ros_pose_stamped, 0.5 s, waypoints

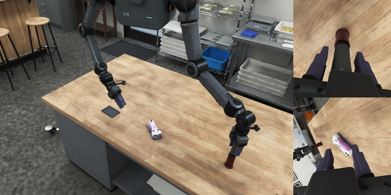R 204 -61 143, 37 73 -58, -27 -51 -82, 40. L 294 645 139, 0 0 -100, -90 -44 0, 56. Base. Camera 1247 514 1077, -75 -29 -59, -38 93 2
right_pose: {position: {x: 0.2036, y: -0.0607, z: 0.1434}, orientation: {x: -0.862, y: 0.210, z: -0.108, w: 0.448}}
right_gripper: {position: 0.0400}
left_pose: {position: {x: 0.2945, y: 0.6449, z: 0.1389}, orientation: {x: 0.847, y: -0.531, z: 0.001, w: 0.001}}
left_gripper: {position: 0.0558}
base: {forward: 0.0000, left: 0.0000, turn_left: 0.000}

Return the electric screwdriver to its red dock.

right_pose: {position: {x: 0.2036, y: -0.0602, z: 0.1439}, orientation: {x: -0.862, y: 0.210, z: -0.108, w: 0.448}}
left_pose: {position: {x: 0.2956, y: 0.6451, z: 0.1694}, orientation: {x: 0.847, y: -0.531, z: 0.000, w: 0.002}}
